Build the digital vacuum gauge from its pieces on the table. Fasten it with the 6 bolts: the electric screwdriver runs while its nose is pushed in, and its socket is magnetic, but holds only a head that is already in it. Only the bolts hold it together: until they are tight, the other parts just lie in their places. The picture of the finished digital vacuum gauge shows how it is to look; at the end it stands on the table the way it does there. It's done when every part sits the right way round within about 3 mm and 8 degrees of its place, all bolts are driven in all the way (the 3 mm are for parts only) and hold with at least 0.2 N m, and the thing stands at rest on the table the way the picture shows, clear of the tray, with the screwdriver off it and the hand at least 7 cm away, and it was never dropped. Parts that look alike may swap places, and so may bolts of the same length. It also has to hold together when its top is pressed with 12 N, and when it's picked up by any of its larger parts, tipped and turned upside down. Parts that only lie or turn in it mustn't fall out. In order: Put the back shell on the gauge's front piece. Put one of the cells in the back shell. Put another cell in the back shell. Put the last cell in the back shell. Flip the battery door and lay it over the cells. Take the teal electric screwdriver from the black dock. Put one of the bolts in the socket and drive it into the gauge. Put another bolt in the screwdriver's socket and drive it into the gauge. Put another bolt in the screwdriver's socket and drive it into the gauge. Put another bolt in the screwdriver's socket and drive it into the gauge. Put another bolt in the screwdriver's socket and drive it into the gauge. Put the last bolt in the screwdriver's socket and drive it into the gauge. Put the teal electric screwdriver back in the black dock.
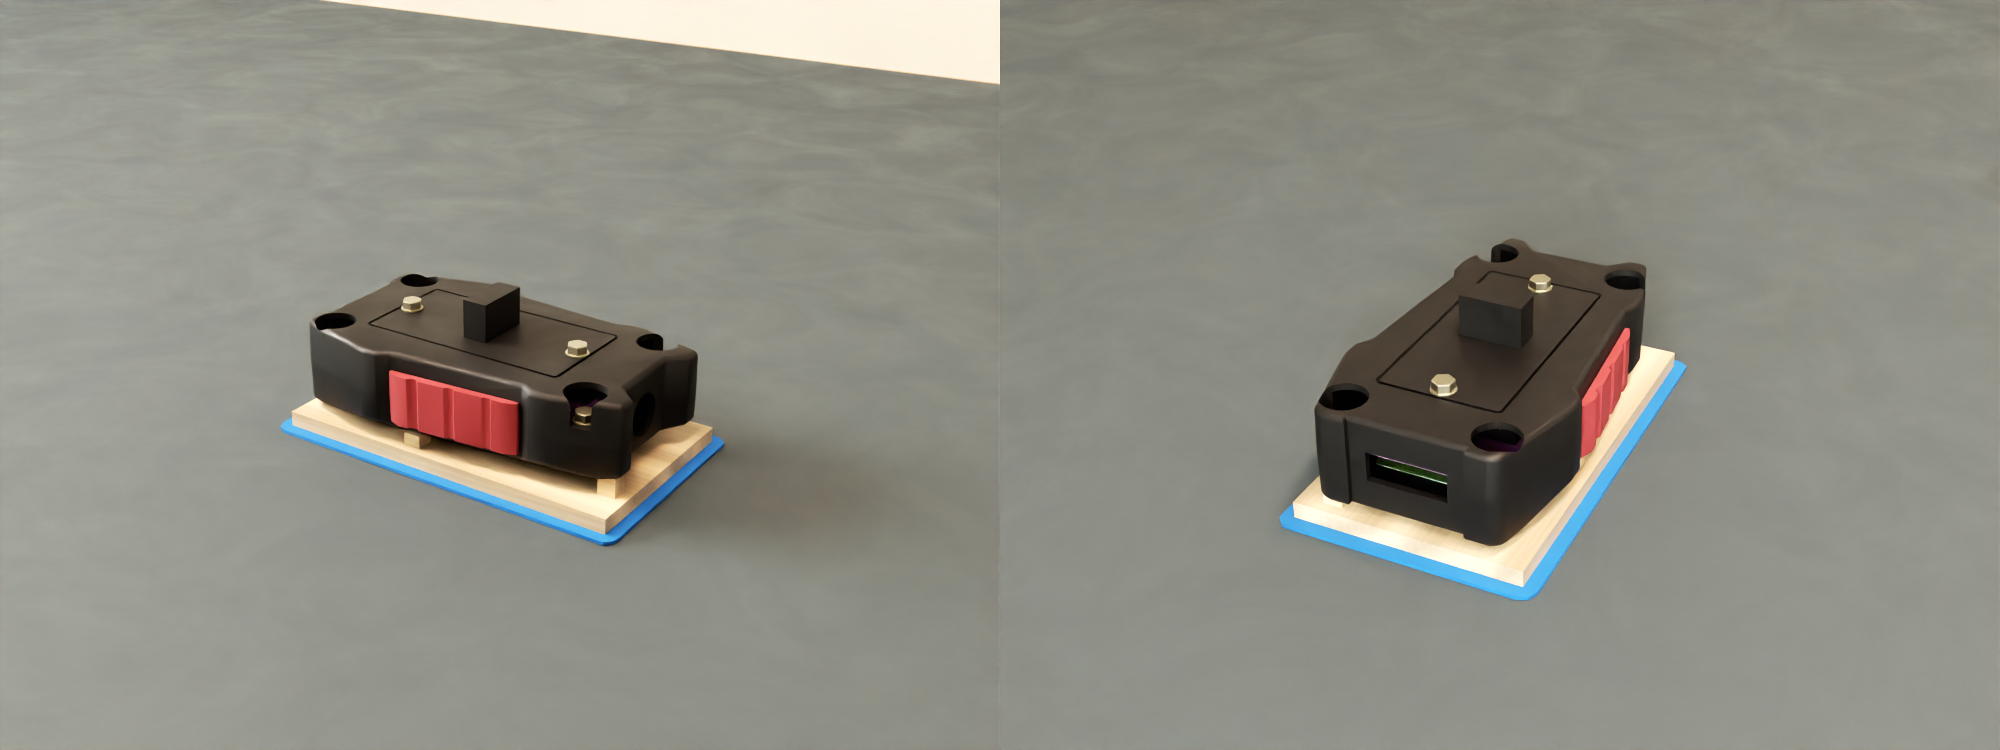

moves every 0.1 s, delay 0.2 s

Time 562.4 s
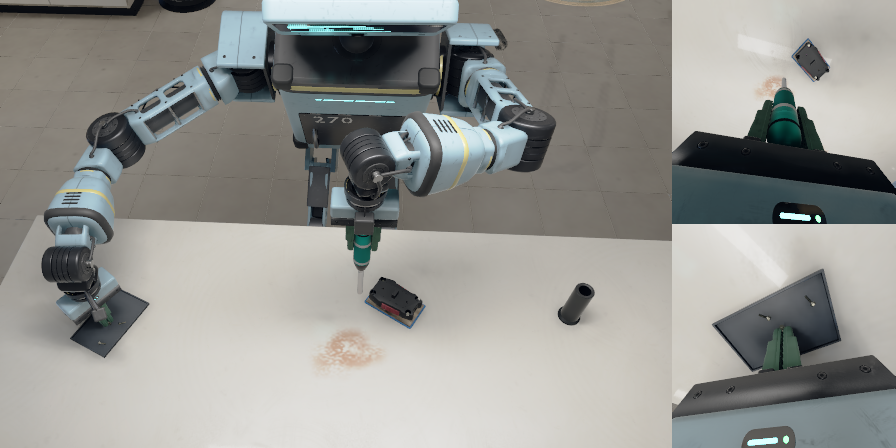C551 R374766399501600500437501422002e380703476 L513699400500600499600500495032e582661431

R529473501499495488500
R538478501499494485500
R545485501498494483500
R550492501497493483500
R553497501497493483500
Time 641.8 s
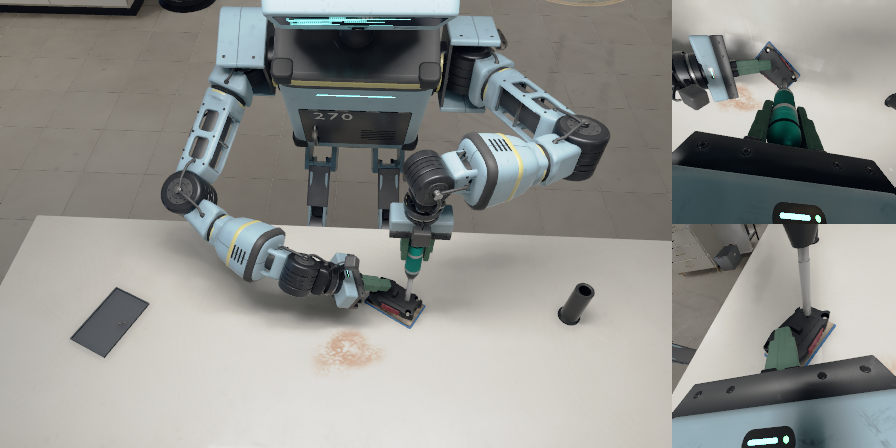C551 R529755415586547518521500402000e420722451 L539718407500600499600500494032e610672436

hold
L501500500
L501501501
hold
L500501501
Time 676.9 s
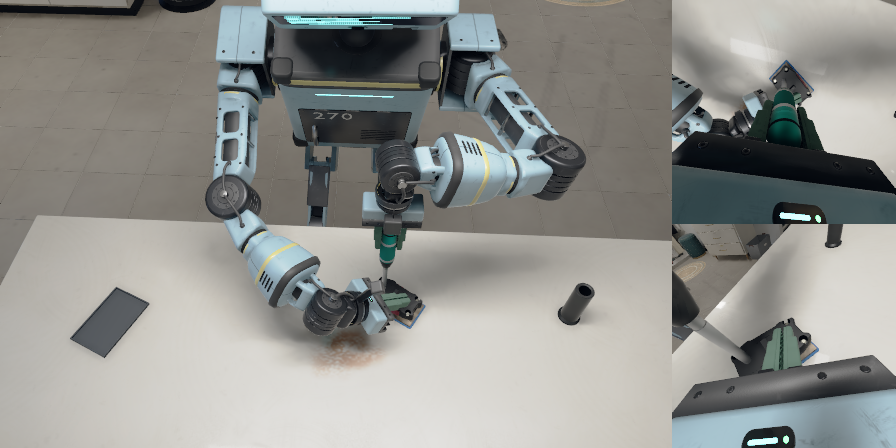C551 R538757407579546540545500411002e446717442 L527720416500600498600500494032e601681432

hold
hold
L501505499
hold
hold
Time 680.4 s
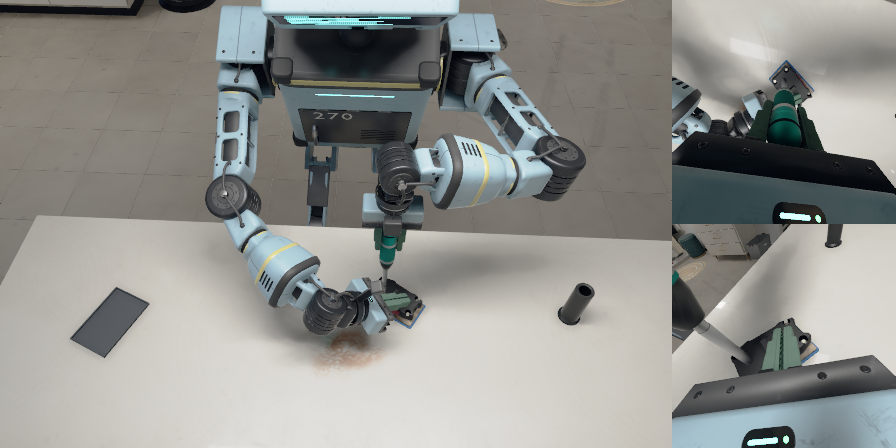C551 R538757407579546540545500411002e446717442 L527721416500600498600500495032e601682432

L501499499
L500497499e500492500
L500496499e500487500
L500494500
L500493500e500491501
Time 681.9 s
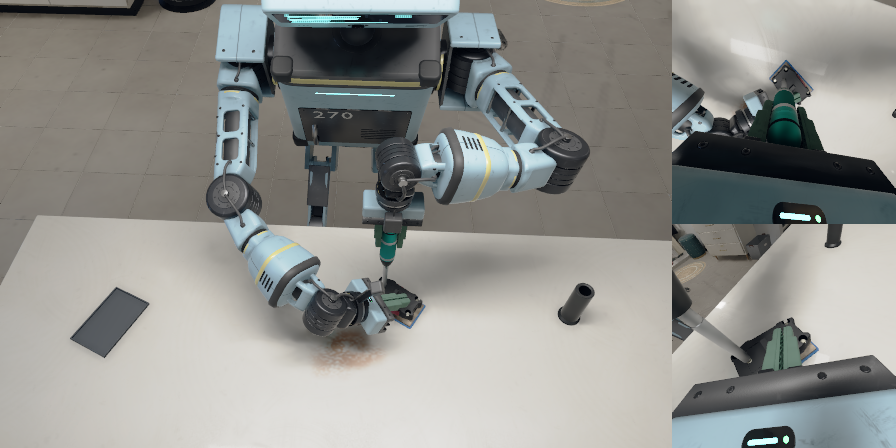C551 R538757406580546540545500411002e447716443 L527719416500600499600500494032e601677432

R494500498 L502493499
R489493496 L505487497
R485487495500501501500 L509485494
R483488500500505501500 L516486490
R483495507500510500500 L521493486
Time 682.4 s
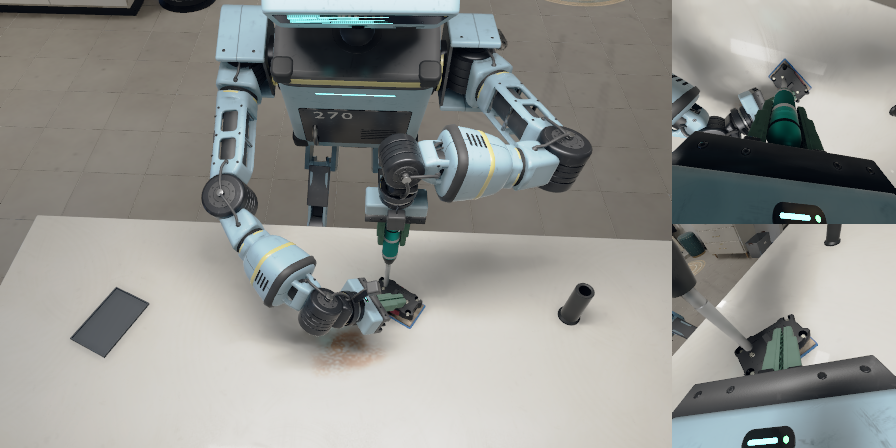C551 R535755405579547540545500411002e444715442 L529715415500600499600500494032e602676432

R488504517500513500500 L522502485
R494509522500515500500 L519510487
R498509520500512500500 L513512491
R498506514500508499500 L508510495
R499503507
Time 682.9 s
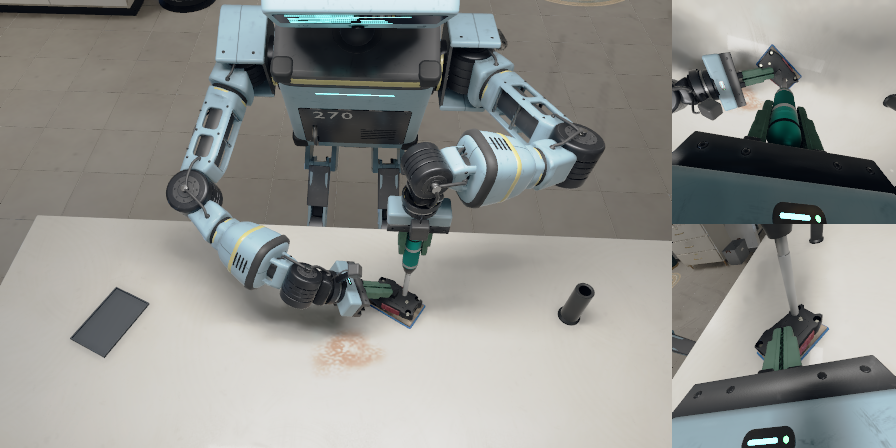C551 R529756412585548522525500403002e425717447 L539715408500600499600500494032e609676435

L500501500
hold
hold
hold
hold
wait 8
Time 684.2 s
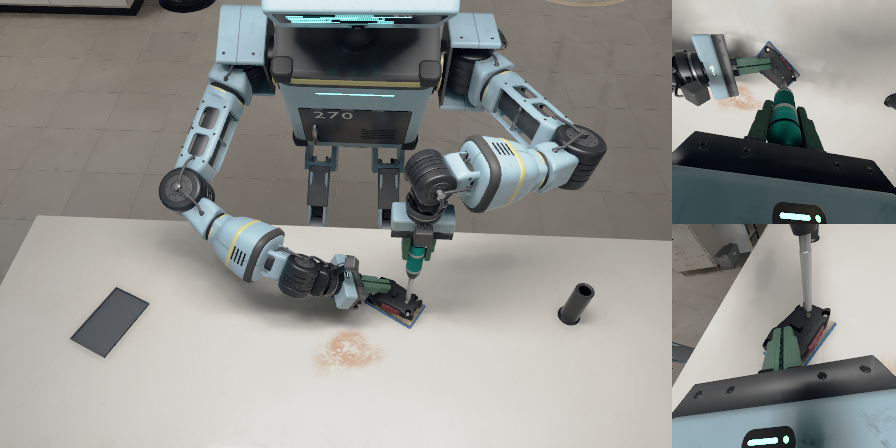C551 R529757415586547518521500402002e420719450 L540717407500600499600500494032e610678436

R500501500 L500501500
R500503500 L500503500
R500505500 L500505500
L499505499
R499506500 L500505499
L500505500
L500506500
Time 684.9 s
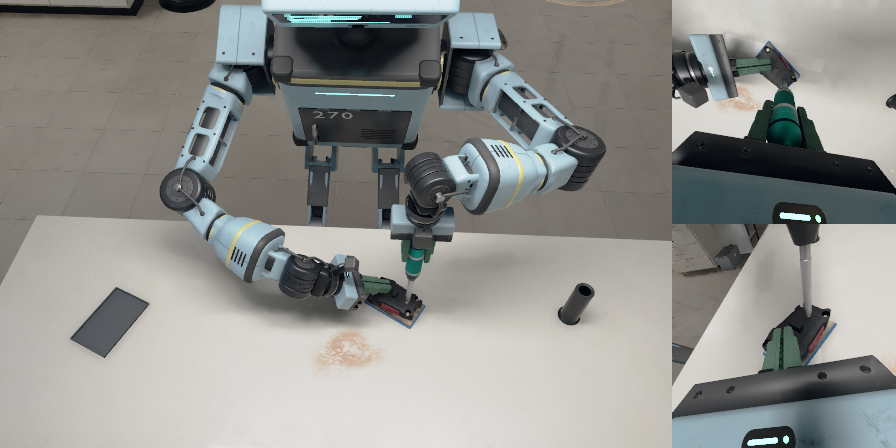C551 R529757415587546518521500402002e420719450 L540719407500600499600500494032e610679435

hold
hold
L500504500
R499506500
L501505500
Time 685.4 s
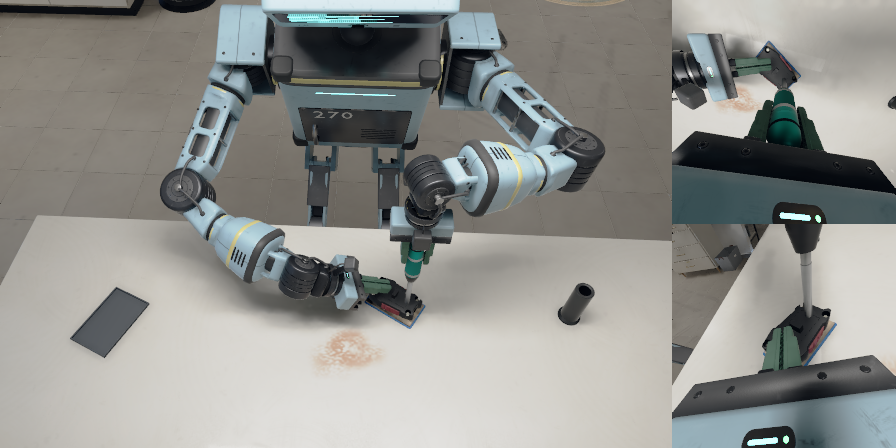C551 R529757415587546518521500402002e420719450 L539720407500600499600500494032e610679435

hold
hold
L500505499
hold
hold
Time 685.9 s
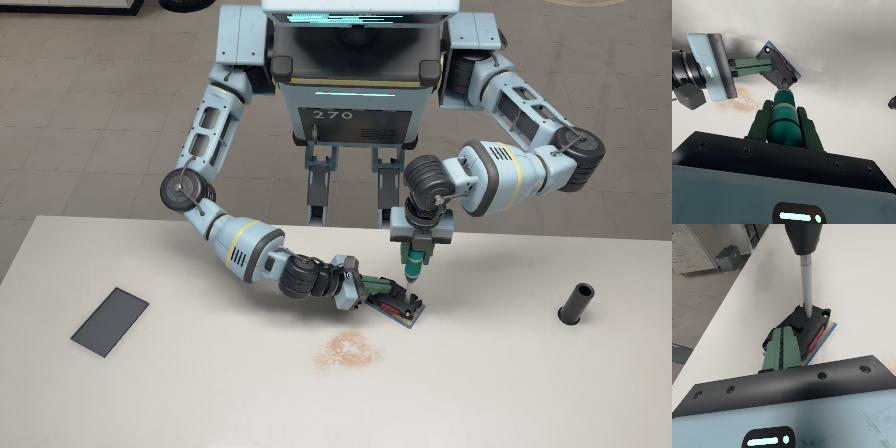C551 R529757415587546518521500402002e420719450 L539721407499600498600500495032e610680436

R499507500
hold
hold
hold
hold
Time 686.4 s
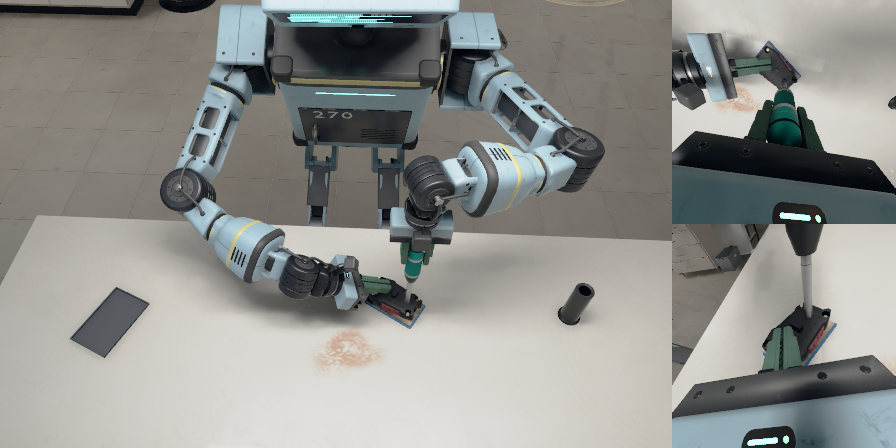C551 R529757415587546518521500402002e420719450 L539721407500600499600500494032e610680435

hold
hold
L501502500
L501500500
R499506500 L501498500
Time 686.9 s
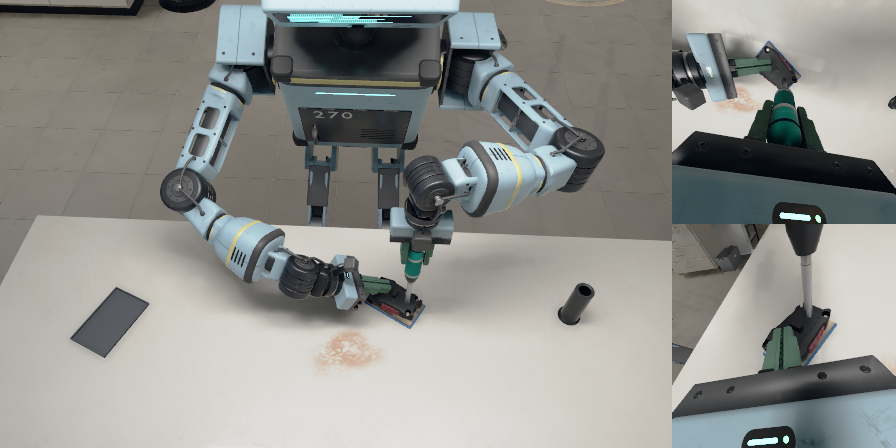C551 R529757415587546518521500402002e420719450 L539721407500600499600500494032e610680435

L501497499
L501495499
L501493500
L500495500500500499500
hold
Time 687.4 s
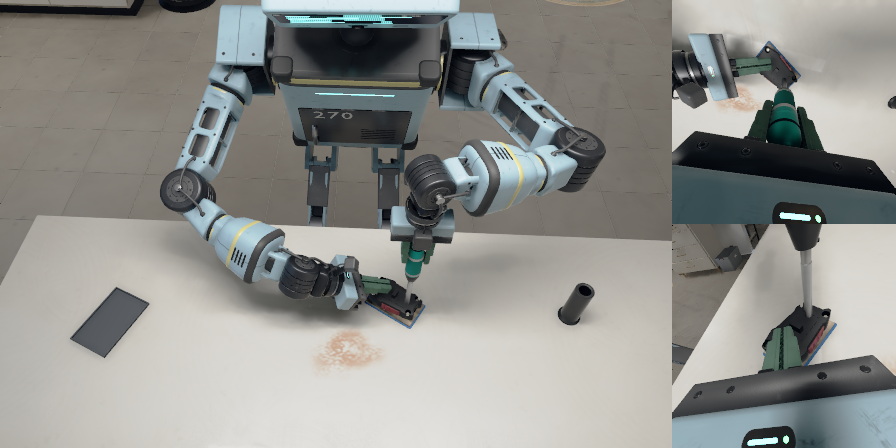C551 R529757415587546518521500402002e420719450 L540720407499600499600501494032e610679436

hold
hold
L500499500
hold
hold
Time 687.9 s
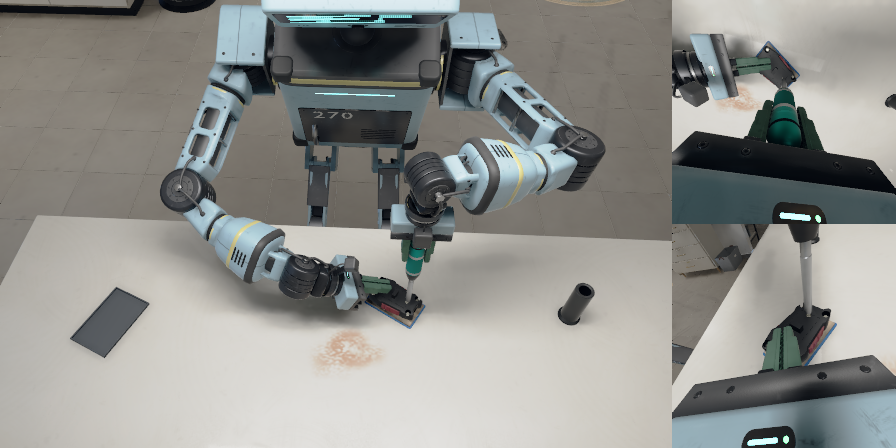C551 R529757415587546518521500402002e420719450 L540719407500600499600500494032e610679435

hold
hold
hold
hold
hold
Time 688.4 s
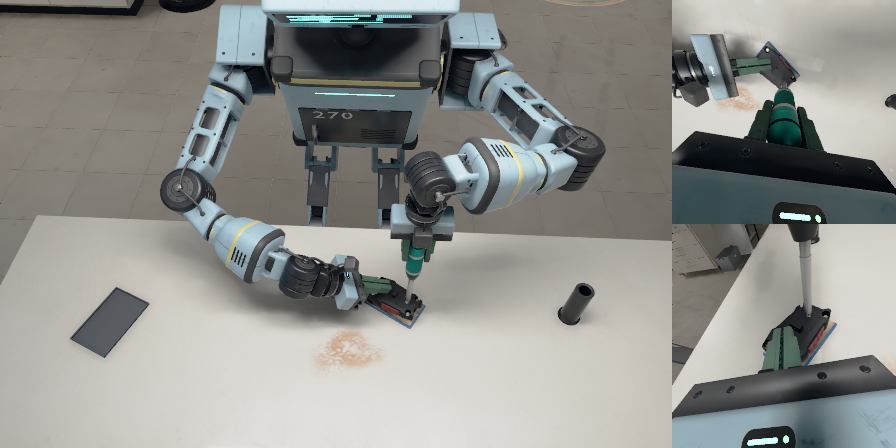C551 R529757415587546518521500402002e420719450 L540719407500600499600500494032e610679435

hold
hold
hold
hold
hold
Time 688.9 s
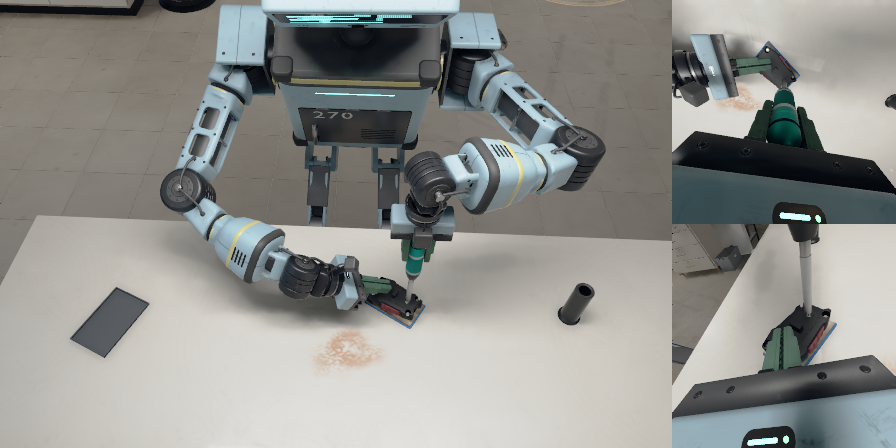C551 R529757415587546518521500402002e420719450 L540719407500600499600500494032e610679435

hold
hold
hold
hold
hold
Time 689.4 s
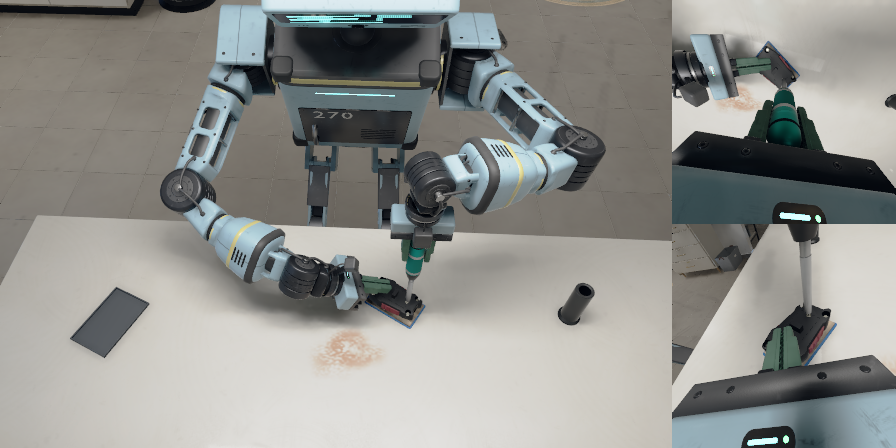C551 R529757415587546518521500402002e420719450 L540719407500600499600500494032e610679435

hold
hold
hold
hold
hold
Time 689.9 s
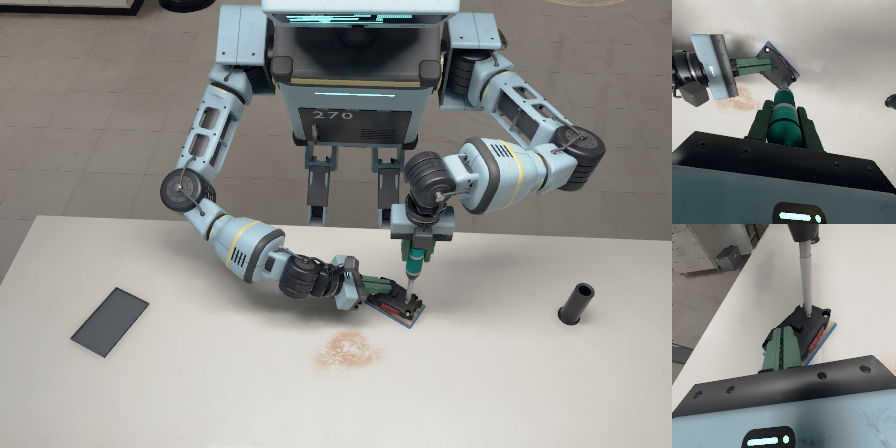C551 R529757415587546518521500402002e420719450 L540719407500600499600500494032e610679435

hold
hold
hold
hold
hold
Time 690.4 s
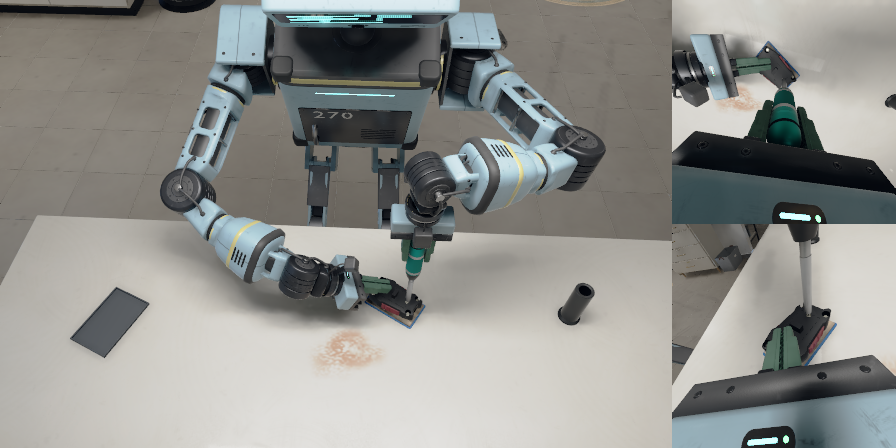C551 R529757415587546518521500402002e420719450 L540719407500600499600500494032e610679435

hold
R497504500 L500496499
R495501499 L501491499
R489494498 L502482500500499500500
R482488496500500502505 L503473500500497500500e502481502
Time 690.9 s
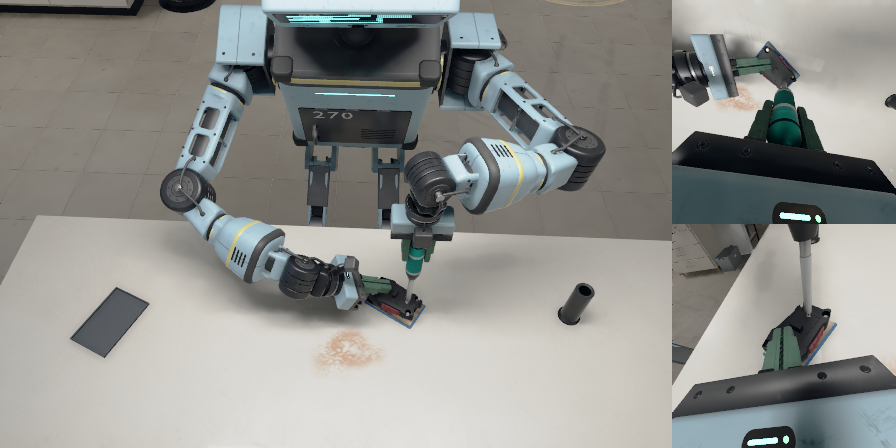C551 R529757415587546518521500402002e420719450 L540718407500600499600500494032e610678435

R478484495499500501500 L505464500500495500500e503468505
R479485497498499501521 L508458500500494500500e504462508
R482487497497499501500e486490502 L510454500500493500500e504458510
R485495501496498503522 L511457501501493500500e503463512
R483497503493496505500 L512456501501493500500e502465514
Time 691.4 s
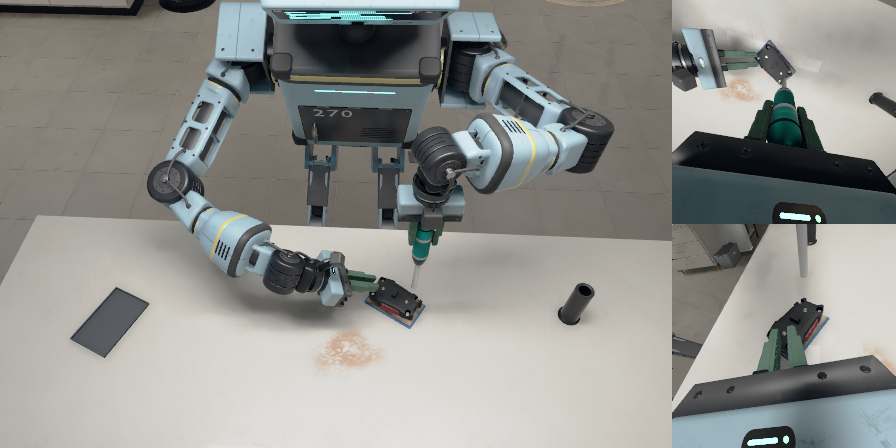C551 R520750413586548518521498402018e414713452 L542702407500600499600500501032e611666437

R479489501488493507500 L513452500499493500500e503465515
R471492504485490510500 L521463500499492500500
R463494506482487513500 L529477499500492500500
R457492505479483516500 L540488498500492500500
R453490505478481517500 L547494498500493500500e528504518
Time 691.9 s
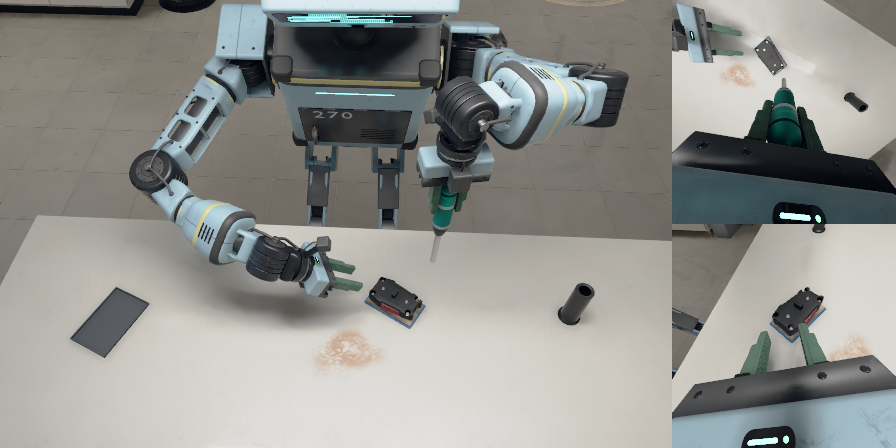C551 R511747414580558517529487405040e406707452 L548681407500600499599500513032e613649444

R451489506479479518500e479468508 L551498499500493500500
R450489508480477519500 L551499499501492500500
R449490507482476519500 L550500499501492500500
R449491507485475520500 L550500498500492500500
R449489507487474521500 L551499497500492500500e521507520
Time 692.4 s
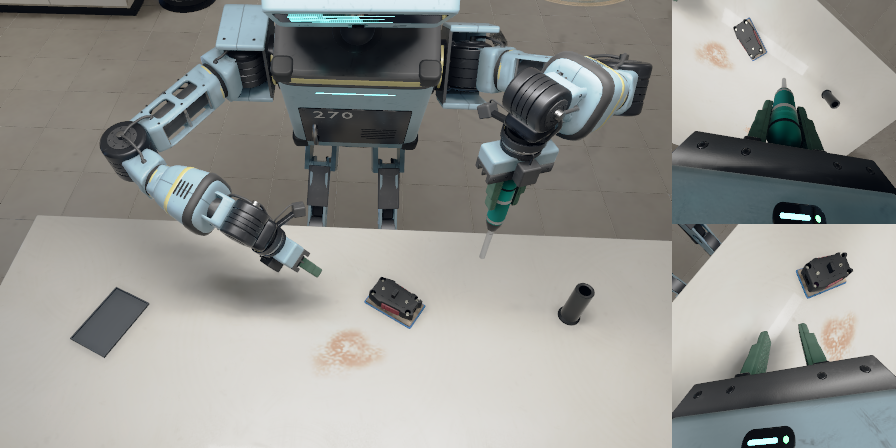C551 R484742418550586511568469434040e394691456 L574677406500600500596501529032e628651453

R450488507489474520500 L552498497500492500500
R454490507491476518500e489481511 L552498498500492499500
R461492506494480516500 L551498498500492499500e514504517
R472494504496485512500 L548502498500493500500
R483496501498491508500 L543507497500493500500
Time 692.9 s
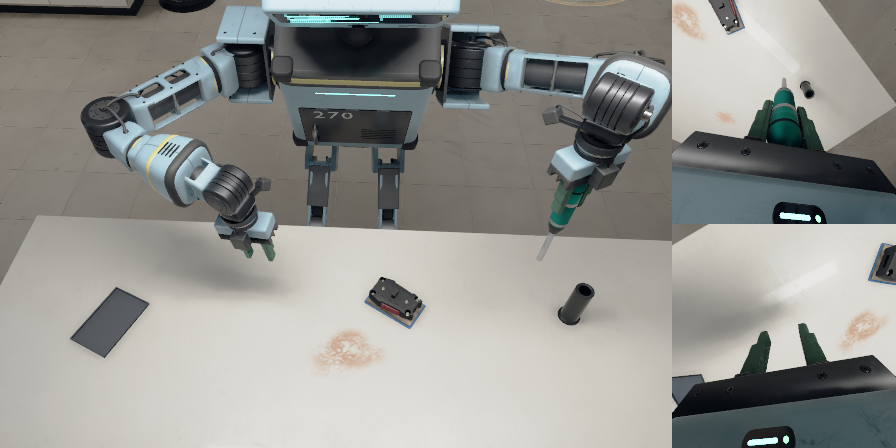C551 R458736422513599503597488479040e387681463 L602677404499600500591501542032e639656463

R493500500499496504500 L537518497500493499500e510509511
R498500500 L530525497500493500500
L523532499500493500500
L518536500500494500500
L512535501
